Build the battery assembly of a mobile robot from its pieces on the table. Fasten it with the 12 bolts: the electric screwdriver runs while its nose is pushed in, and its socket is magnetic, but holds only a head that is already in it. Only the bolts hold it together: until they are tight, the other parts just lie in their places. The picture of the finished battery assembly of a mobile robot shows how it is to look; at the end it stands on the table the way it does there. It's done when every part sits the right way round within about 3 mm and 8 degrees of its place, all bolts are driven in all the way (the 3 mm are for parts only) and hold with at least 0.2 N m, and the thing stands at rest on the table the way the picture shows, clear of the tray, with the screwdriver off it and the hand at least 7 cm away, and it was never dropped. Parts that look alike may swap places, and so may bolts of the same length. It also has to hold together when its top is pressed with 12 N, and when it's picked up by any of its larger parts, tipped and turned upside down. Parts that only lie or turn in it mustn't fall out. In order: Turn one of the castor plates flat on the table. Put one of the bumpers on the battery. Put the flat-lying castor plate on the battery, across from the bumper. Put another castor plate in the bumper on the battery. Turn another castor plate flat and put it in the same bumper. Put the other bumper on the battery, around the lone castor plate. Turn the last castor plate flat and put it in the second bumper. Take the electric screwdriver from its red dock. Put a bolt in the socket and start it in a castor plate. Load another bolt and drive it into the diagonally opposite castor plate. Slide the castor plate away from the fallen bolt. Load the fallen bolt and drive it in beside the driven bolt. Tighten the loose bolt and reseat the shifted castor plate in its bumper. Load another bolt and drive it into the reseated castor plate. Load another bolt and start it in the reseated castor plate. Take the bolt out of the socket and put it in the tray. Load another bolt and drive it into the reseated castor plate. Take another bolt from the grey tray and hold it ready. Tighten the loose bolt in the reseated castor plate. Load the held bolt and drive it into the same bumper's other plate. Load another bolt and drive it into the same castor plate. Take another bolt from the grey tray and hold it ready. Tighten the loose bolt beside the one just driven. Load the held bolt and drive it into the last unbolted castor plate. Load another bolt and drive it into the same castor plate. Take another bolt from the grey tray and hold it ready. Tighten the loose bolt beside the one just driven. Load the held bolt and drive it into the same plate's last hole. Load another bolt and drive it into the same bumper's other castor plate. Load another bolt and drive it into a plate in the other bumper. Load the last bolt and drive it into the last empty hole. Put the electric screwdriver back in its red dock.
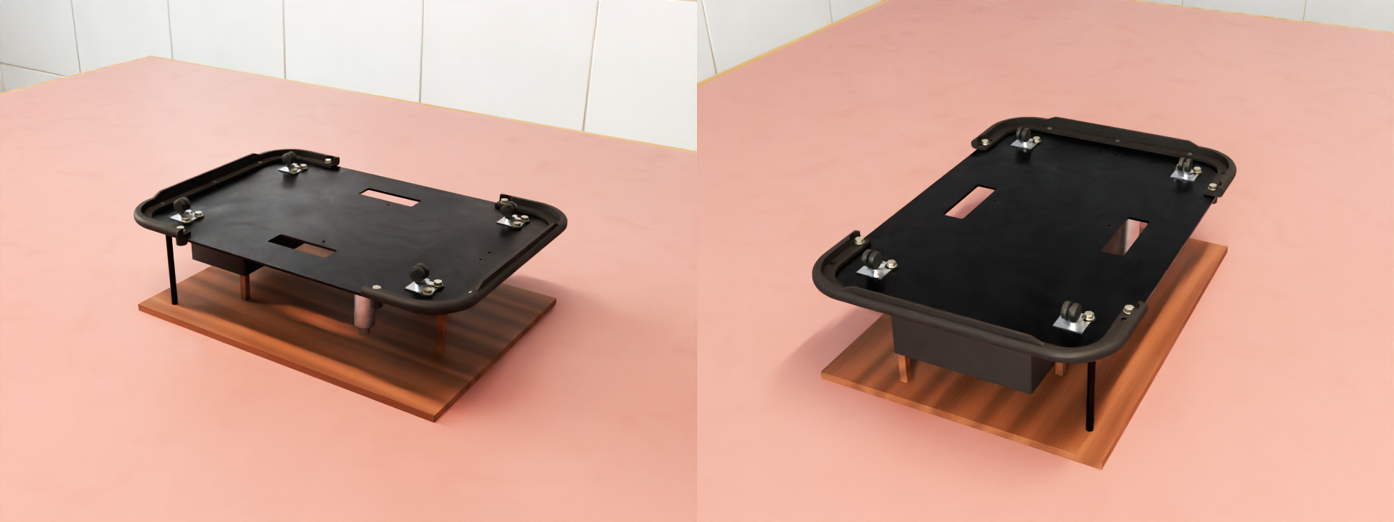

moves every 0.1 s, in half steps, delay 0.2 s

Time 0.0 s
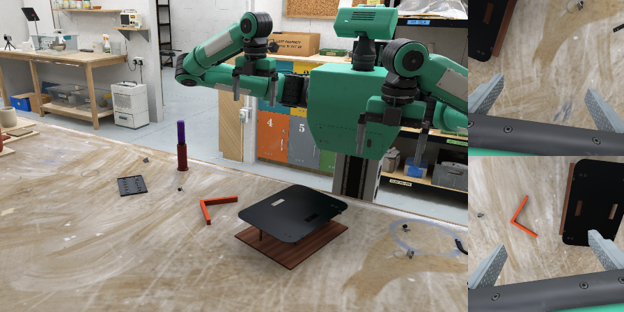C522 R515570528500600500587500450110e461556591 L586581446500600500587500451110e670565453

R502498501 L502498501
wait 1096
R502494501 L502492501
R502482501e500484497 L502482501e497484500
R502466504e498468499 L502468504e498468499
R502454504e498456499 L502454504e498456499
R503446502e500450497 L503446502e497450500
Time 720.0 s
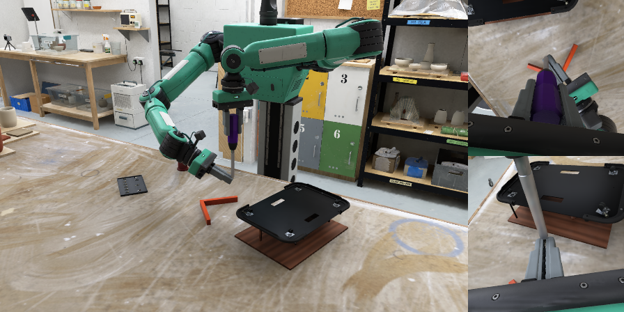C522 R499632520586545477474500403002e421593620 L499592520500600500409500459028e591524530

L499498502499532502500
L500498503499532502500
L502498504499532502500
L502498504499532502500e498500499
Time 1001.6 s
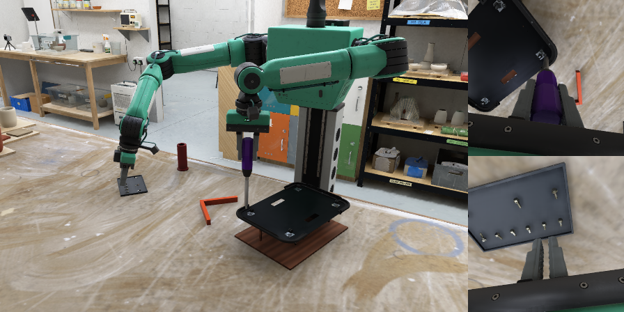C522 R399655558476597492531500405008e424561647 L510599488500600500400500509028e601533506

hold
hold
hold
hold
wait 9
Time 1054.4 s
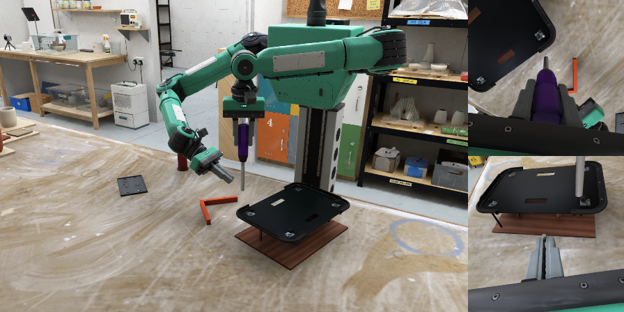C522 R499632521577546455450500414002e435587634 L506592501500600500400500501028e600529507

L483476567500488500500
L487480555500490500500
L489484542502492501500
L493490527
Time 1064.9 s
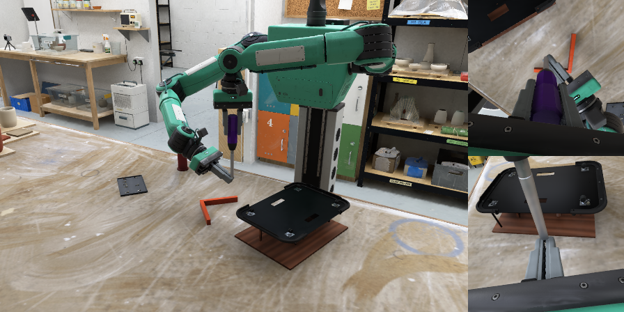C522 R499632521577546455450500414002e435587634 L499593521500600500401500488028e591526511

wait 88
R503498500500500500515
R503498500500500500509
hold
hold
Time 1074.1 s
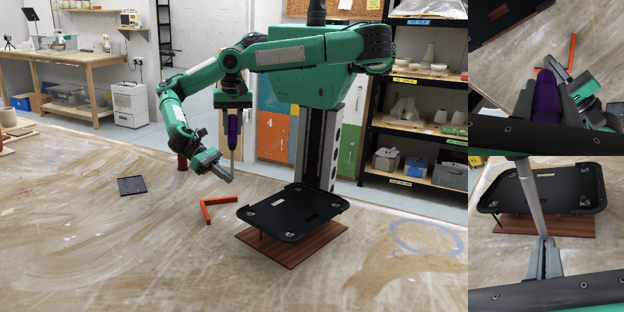C522 R499632521577545455450500414003e435587634 L499593521500600500401500488028e591526511

hold
R500498503 L503494500
R498496506 L504490498
R489494512502498504500 L508490489
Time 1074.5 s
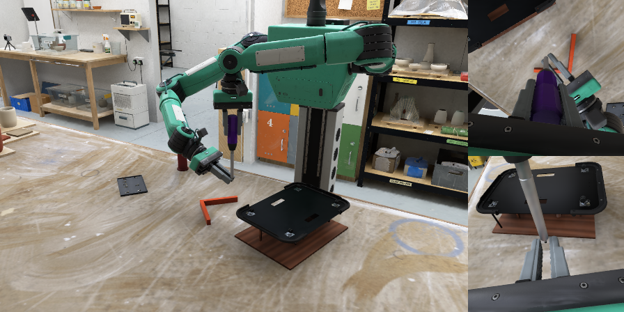C522 R499632521577545455450500414011e435587634 L499593521500600500401500488028e591526511

R475494517502496507503 L512492477
R458498523505492514500 L519496457
R446504532509488519496 L526500442
R430510540512482524500 L534504423
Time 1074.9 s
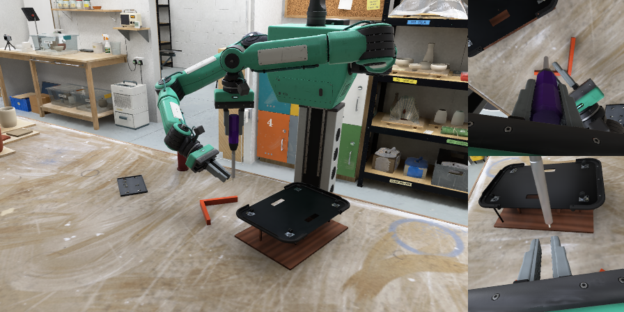C522 R494631523576548457451500413014e434585636 L500592517500600500401500488028e593525511

R416516547513478530500 L539508410
R409520549512476534500e484456498 L538512411
R404524553513474540500 L534516421e516518492
R399524552512474541500 L526516437
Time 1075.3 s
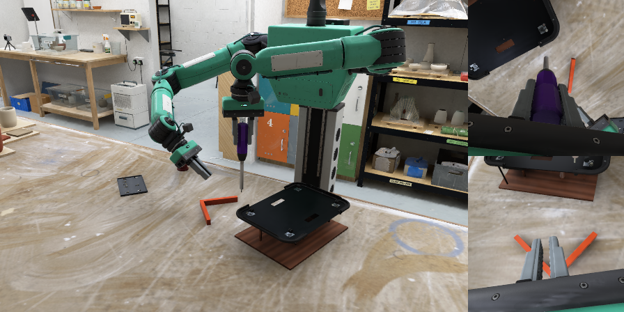C522 R478634532570566472464499407010e430578638 L507594499500600500401500488028e599528508

R398522551511474543503 L519512454
R396524550508474543503 L514512471
R397522545508474543497 L508506486
R397522541505474544500 L505502496
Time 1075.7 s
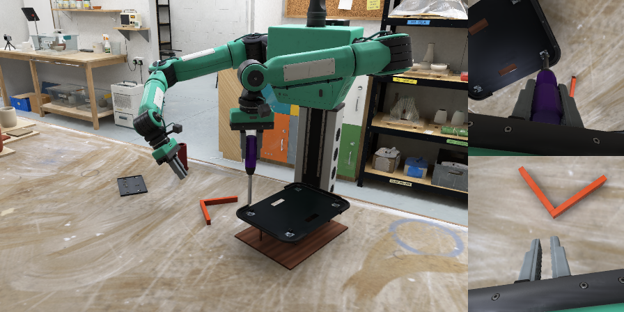C522 R455640543551586490483498401013e427569639 L512598487500600500401500488028e603531506

R393520540502472544500
R390518541499472544500e496478509
R390516538498474543500
R394516536496474542500
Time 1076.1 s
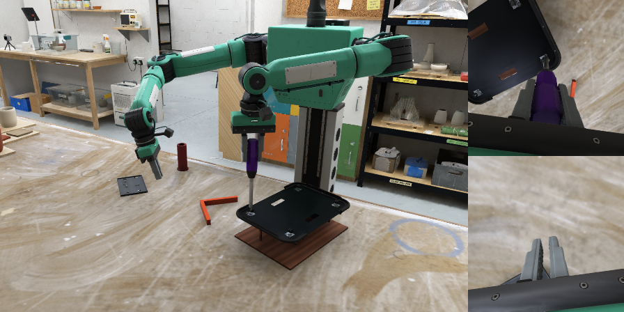C522 R432645552522597499504499400009e426564641 L513599485500600500401500488028e604532506

R401518536495474541503
R415518531493476537503
R429522525492480531497
R444520518494486525500
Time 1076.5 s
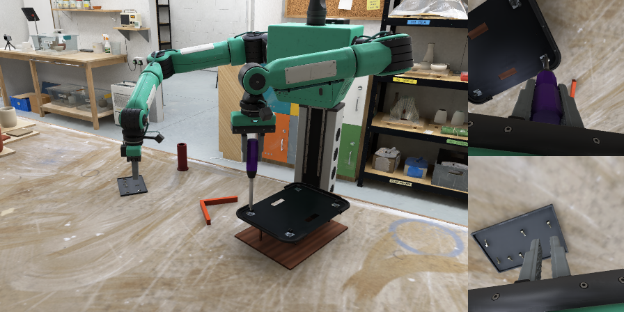C522 R409649560493600498523499403012e424561647 L513599485500600500401500488028e603531506

R458516516496490519500
R474512511496494512500
R490508507
R499504504499498502500
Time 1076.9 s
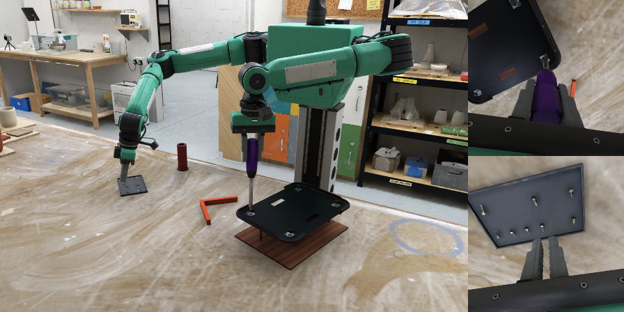C522 R398654563477597492533500405009e424562652 L513599485500600500401500488028e603531506

hold
hold
hold
hold
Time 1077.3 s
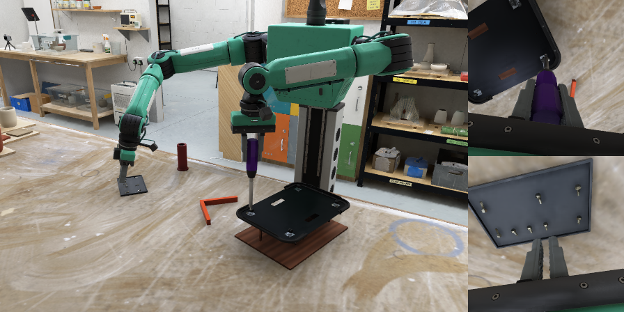C522 R397655564476597491534500406009e424562653 L513599485500600500401500488028e603531506

hold
hold
hold
hold
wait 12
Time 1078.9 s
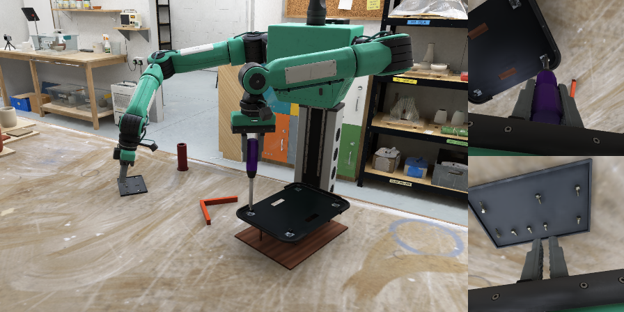C522 R397655564476597491534500406009e424562653 L513599485500600500401500488028e603531506

hold
hold
hold
hold
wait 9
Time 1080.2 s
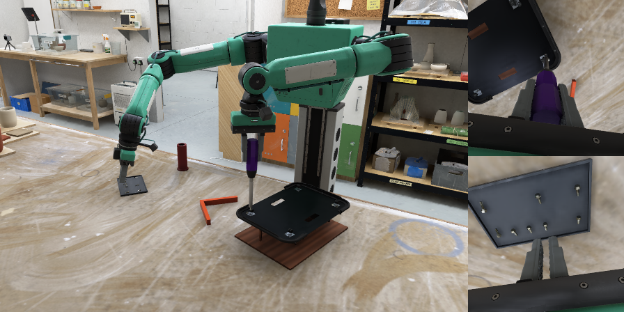C522 R397655564476597491534500406009e424562653 L513599485500600500401500488028e603531506

hold
hold
hold
hold
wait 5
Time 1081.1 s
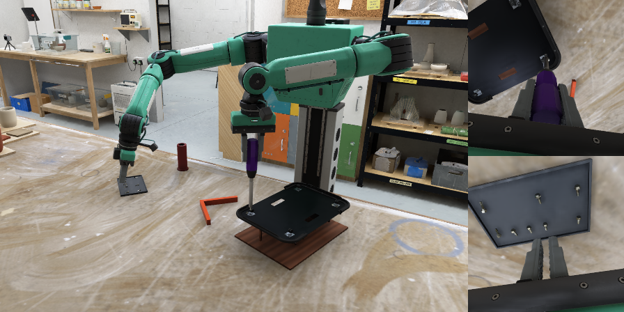C522 R397655564476597491534500406009e424562653 L513599485500600500401500488028e603531506

hold
hold
hold
hold
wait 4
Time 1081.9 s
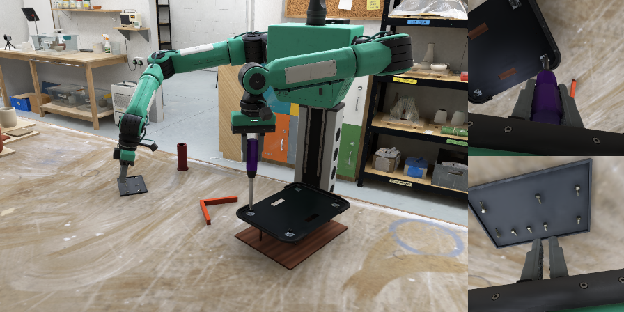C522 R397655564476597491534500406009e424562653 L513599485500600500401500488028e603531506

hold
hold
hold
hold
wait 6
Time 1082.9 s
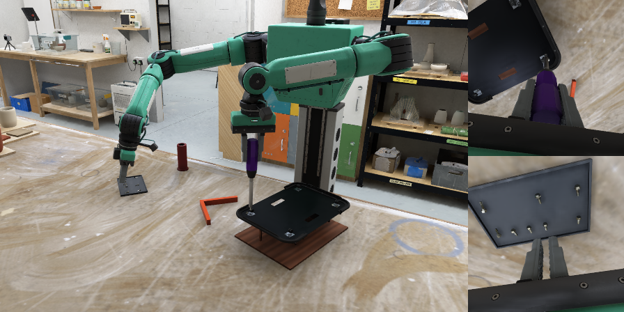C522 R397655564476597491534500406009e424562653 L513599485500600500401500488028e603531506

hold
hold
hold
hold
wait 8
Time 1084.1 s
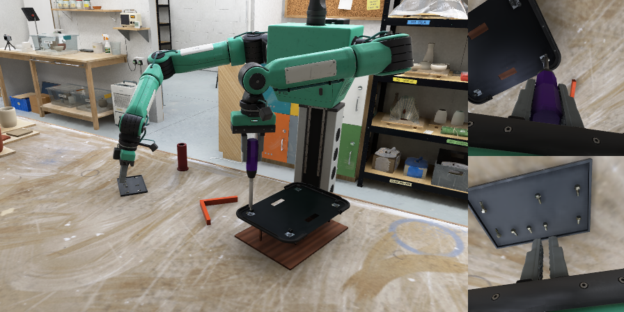C522 R397655564476597491534500406009e424562653 L513599485500600500401500488028e603531506

hold
hold
hold
hold
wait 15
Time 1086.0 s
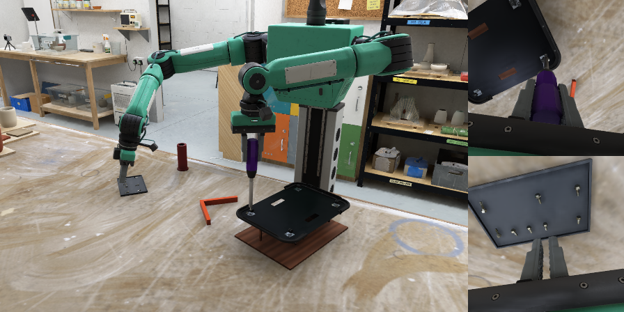C522 R397655564476597491534500406009e424562653 L513599485500600500401500488028e603531506

hold
hold
hold
hold
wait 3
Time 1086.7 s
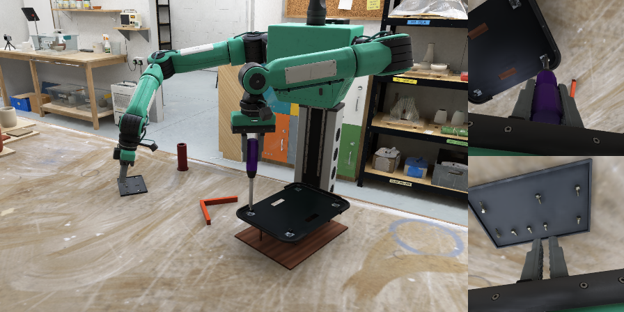C522 R397655564476597491534500406009e424562653 L513599485500600500401500488028e603531506

hold
hold
hold
hold
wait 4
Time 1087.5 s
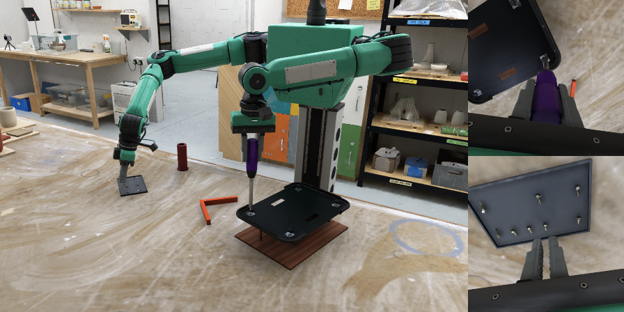C522 R397655564476597491534500406009e424562653 L513599485500600500401500488028e603531506

hold
hold
hold
hold
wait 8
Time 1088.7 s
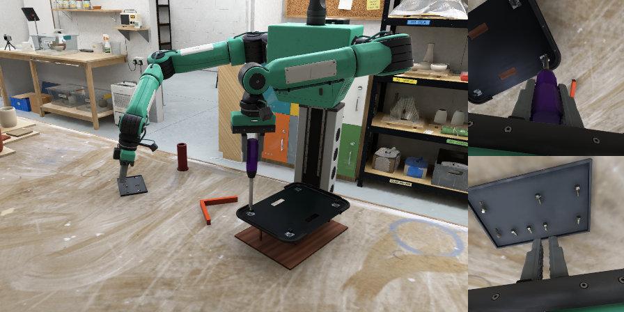C522 R397655564476597491534500406009e424562653 L513599485500600500401500488028e603531506

hold
hold
hold
hold
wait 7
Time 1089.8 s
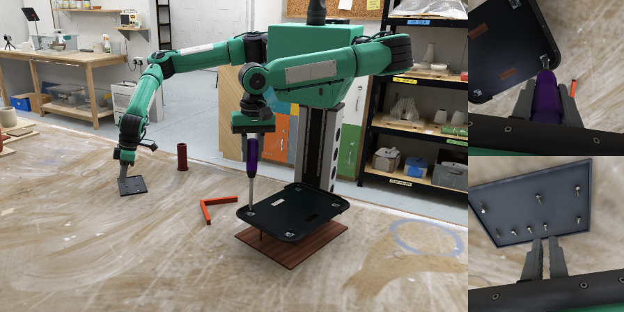C522 R397655564476597491534500406009e424562653 L513599485500600500401500488028e603531506

hold
hold
hold
hold
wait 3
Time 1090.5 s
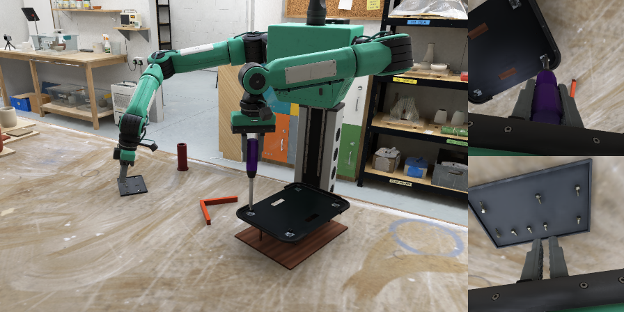C522 R397655564476597491534500406009e424562653 L513599485500600500401500488028e603531506

hold
hold
hold
hold
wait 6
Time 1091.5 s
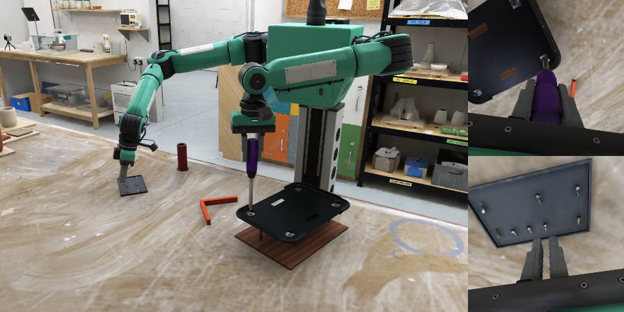C522 R397655564476597491534500406009e424562653 L513599485500600500401500488028e603531506

hold
hold
hold
hold
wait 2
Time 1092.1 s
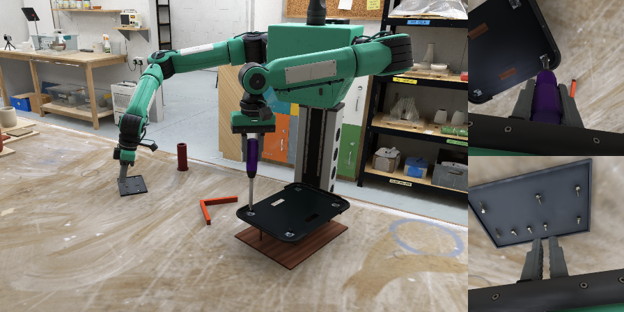C522 R397655564476597491534500406009e424562653 L513599485500600500401500488028e603531506

hold
hold
hold
hold
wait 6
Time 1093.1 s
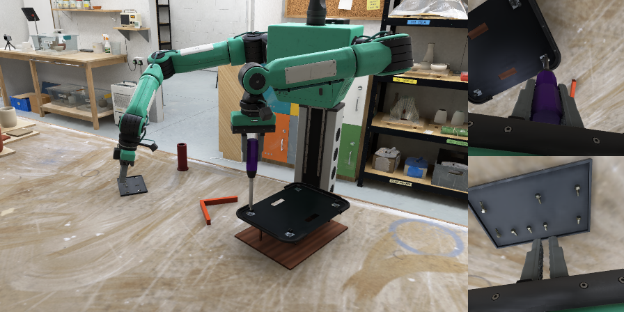C522 R397655564476597491534500406009e424562653 L513599485500600500401500488028e603531506

hold
hold
hold
hold
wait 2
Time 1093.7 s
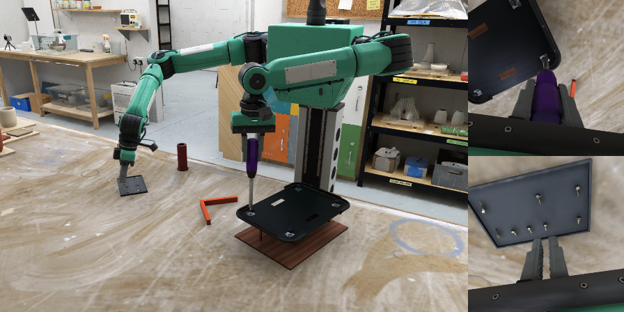C522 R397655564476597491534500406009e424562653 L513599485500600500401500488028e603531506

hold
hold
hold
hold
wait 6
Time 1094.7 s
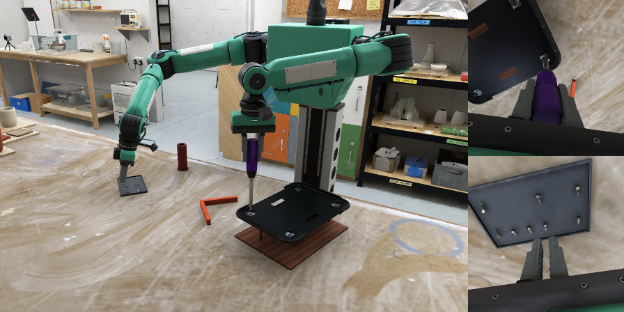C522 R397655564476597491534500406009e424562653 L513599485500600500401500488028e603531506

hold
hold
hold
hold
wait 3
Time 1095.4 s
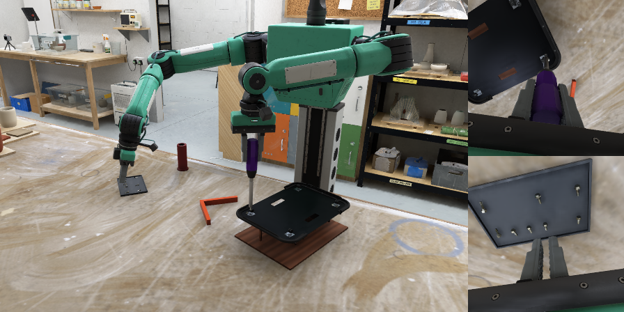C522 R397655564476597491534500406009e424562653 L513599485500600500401500488028e603531506

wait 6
R503498500 L503500502
R504502501 L504502501
R506508499 L504506501
R506514499 L504508501
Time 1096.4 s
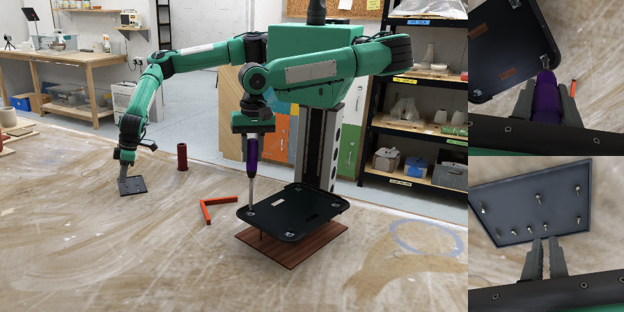C522 R397655564476597491534500406009e424562653 L513599485500600500401500488028e603531506

R504516501 L503510502
R503516502 L502508501
R503514502 L502504501
R502508501 L502500501
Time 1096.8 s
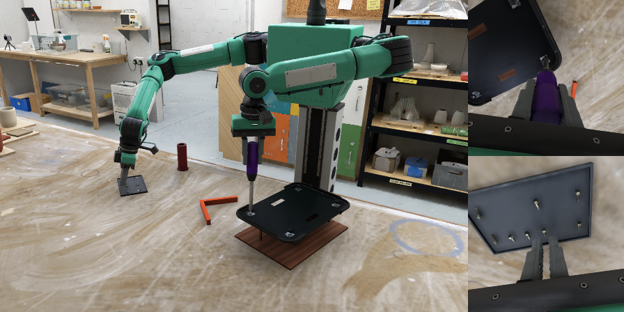C522 R397658563476597491534500406009e424564652 L513602485500600500401500488028e604533505

R503502500 L503500502
R503500500 L504500501
hold
R503500500500498500497 L504498501
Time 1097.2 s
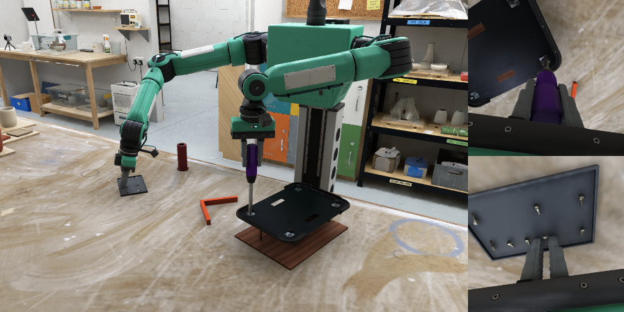C522 R397661564476597491534500406009e424565651 L513603485500600500401500488028e603533505

L503498502
R503500500500500500497 L500498503
hold
L503498500
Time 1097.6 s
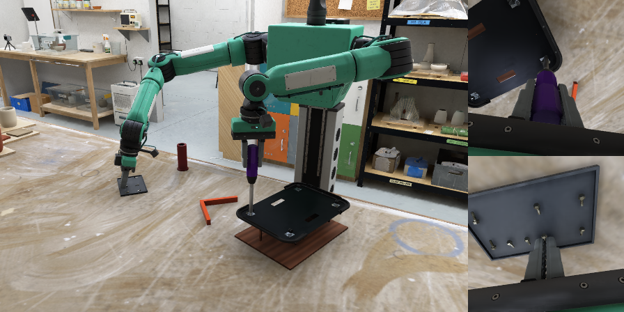C522 R397661564476597491535500406003e424565651 L513603485500600500401500488028e603533505

R504500501500500500506
hold
L502496501
L498496503
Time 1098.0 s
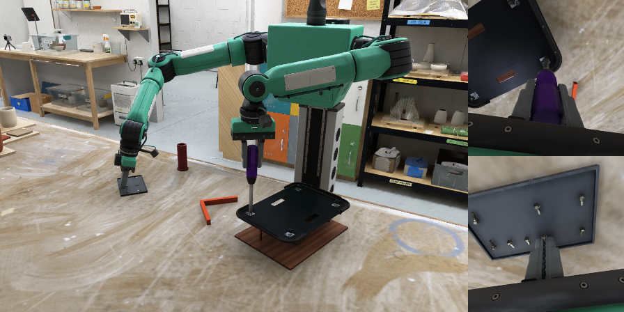C522 R397661564476597491534500406002e424565651 L513604485500600500401500488028e603534505

L500498503
L507498500
L507498500502500501500
hold
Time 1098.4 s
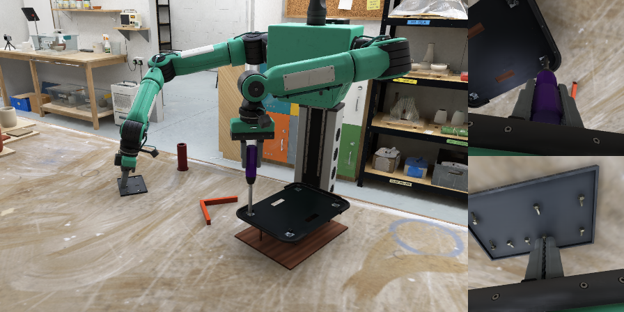C522 R397661564476597491534500406002e424565651 L512604485500600499401500488028e603534506

R503500500 L502498501
L502498501
hold
hold
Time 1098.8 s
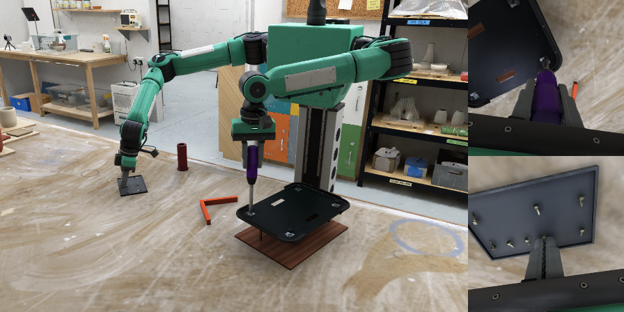C522 R397661564476597491534500406002e424565651 L513604485500600500401500488028e603534505

hold
hold
hold
hold
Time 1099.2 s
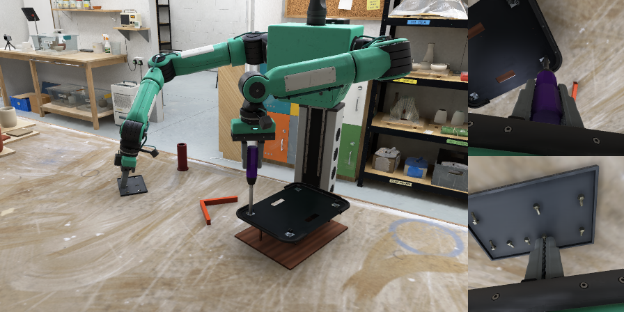C522 R397661564476597491534500406002e424565651 L513604485500600500401500488028e603534505

hold
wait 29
R503498500 L502498501
R504494498
R506486499 L502502501
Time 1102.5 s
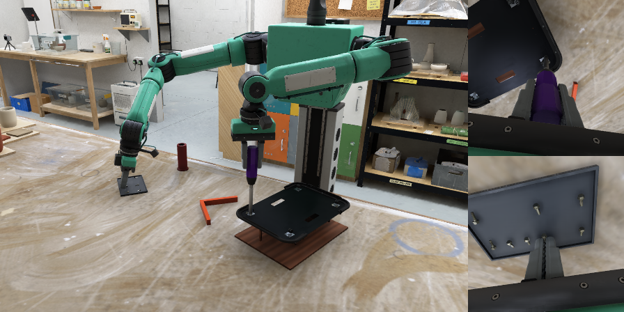C522 R397661564476597491534500406002e424565651 L513604485500600500401500488028e603534505

R506476499 L504504501
R511468498500502497500e496484495 L506506502
R521466495502504494500 L504510501
R536464489504508488500 L506512499
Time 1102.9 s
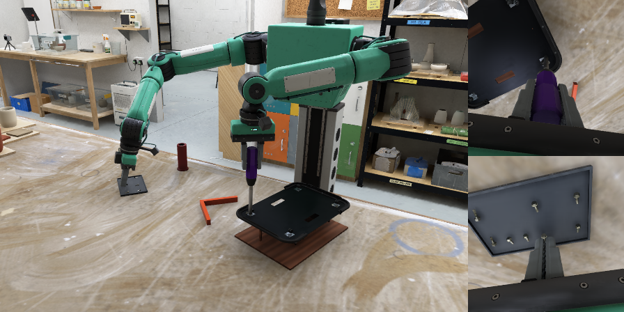C522 R398658563476597491534500406002e424564651 L513605485500600500401500488028e603534505

R551464481506512482500 L507510500
R569468474506516475500 L508510503
R584474467507520470500 L505508504
R595480463506522465500 L502508504
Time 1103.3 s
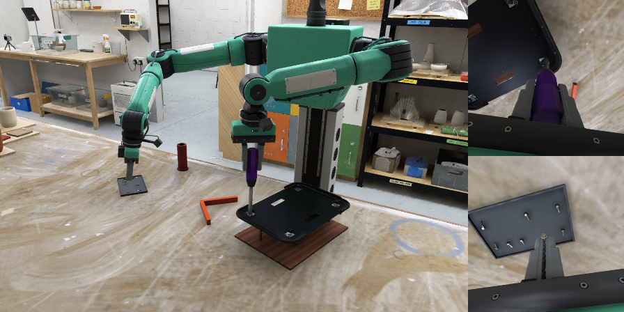C522 R407650560486599495527499404002e424561650 L513606485499600500401499488028e604535505

R601480461506524462500 L502508501
R603480459504524461500
R601482458503524462500 L506508502
R599482461501524461500e512518467 L506508505
